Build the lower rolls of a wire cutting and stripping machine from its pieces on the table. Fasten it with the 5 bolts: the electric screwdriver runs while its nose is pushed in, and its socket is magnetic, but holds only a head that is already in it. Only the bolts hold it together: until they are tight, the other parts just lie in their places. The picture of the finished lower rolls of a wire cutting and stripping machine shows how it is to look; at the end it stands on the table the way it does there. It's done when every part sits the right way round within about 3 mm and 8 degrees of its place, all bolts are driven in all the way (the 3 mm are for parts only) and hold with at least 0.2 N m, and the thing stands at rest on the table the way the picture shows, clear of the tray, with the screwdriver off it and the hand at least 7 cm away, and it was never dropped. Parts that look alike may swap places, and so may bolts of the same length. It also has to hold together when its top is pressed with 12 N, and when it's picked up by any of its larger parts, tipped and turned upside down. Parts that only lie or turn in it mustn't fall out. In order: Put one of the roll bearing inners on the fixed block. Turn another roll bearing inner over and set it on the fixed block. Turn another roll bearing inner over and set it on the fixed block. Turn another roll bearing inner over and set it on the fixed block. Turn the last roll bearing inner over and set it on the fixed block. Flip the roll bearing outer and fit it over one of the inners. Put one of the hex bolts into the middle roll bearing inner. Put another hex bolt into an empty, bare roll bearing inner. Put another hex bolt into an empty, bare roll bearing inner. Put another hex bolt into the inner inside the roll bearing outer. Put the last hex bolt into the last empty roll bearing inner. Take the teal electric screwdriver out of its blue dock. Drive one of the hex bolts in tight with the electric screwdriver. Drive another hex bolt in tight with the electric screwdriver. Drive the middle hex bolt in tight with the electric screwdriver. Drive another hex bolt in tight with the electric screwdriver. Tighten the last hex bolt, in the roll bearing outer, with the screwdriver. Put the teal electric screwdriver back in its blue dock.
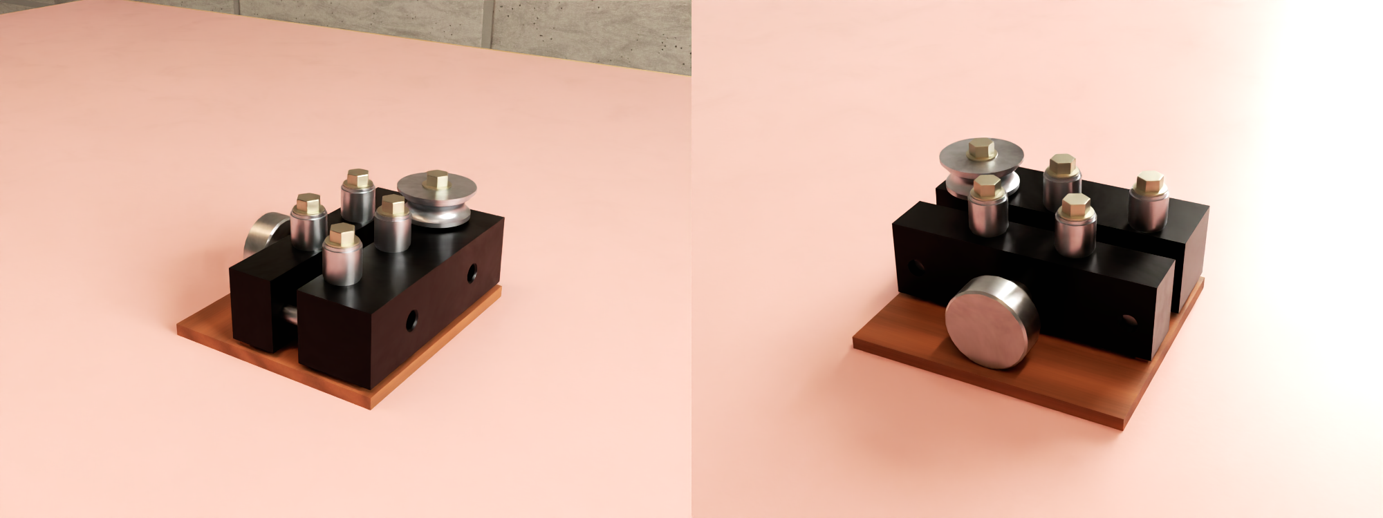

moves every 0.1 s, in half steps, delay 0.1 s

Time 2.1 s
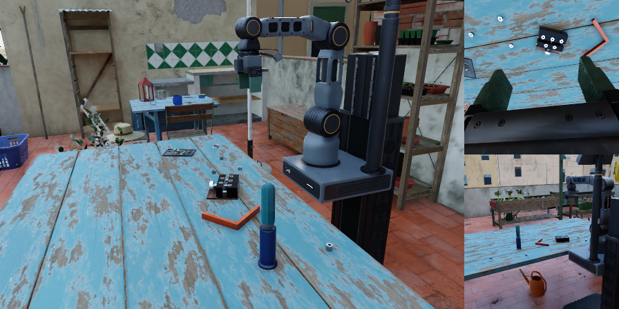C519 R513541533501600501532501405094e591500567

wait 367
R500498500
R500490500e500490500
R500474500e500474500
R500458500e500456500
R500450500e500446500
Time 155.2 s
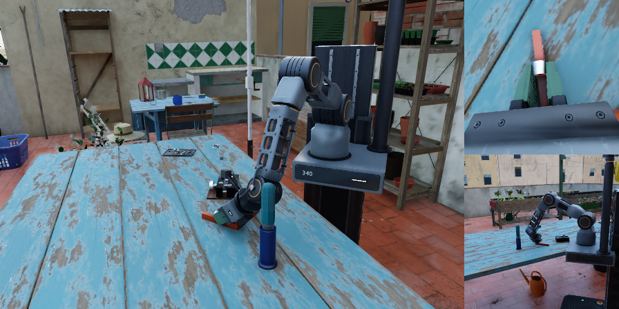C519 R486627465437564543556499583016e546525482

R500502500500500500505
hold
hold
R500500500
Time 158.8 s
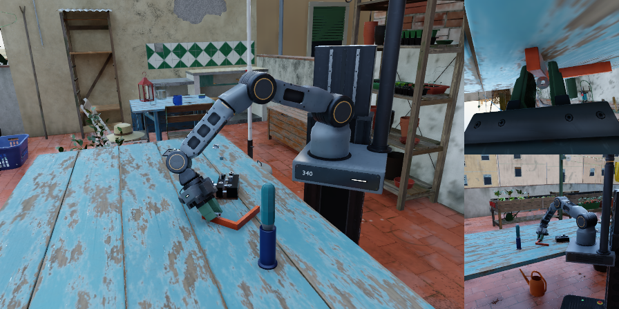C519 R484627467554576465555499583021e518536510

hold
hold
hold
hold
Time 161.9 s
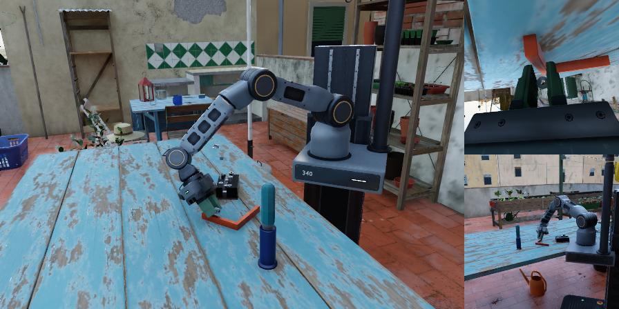C519 R484622468553577465556499583016e520533511

R502474538528510521500
R502484540530510523500
R501490542530512521500
R502490540530512521500
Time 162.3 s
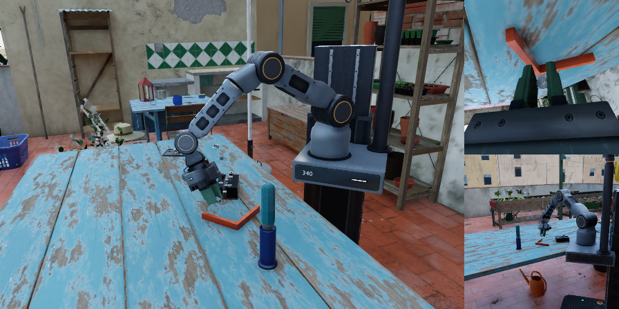C519 R484617475540589477562493578016e526520512

R500492538530512521500
R500492538530512523500
R500492536530510523500
R500492536530510521500
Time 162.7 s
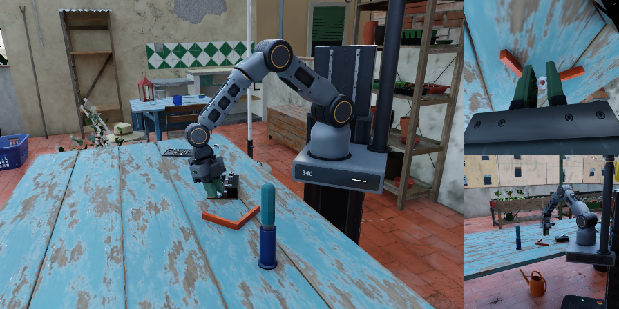C519 R484615483523597494571488570016e532512513

R500492534530512521500
R502492534530512521500
R502492534530512521500
R502494536530512521500
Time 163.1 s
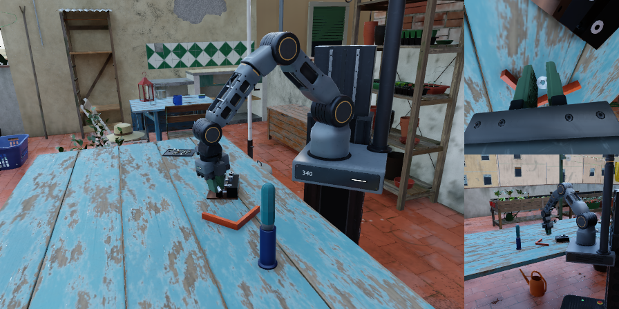C519 R484613491508599514578486561016e536507513

R500492538530512521500
R502492538530510523500
R502492538530512523500
R502492538530512521500
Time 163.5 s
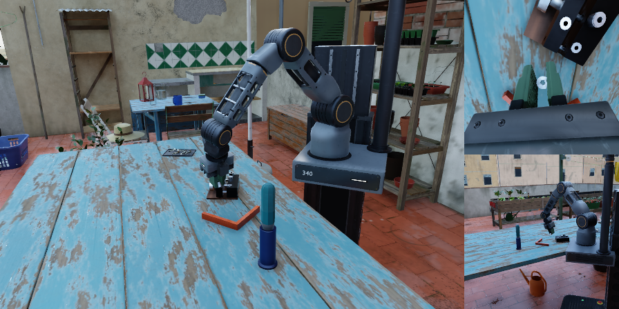C519 R484612499494594534585487551016e539505511

R504490541530512521500
R503490543530512521500
R505490543530512523500
R505494545530512523500
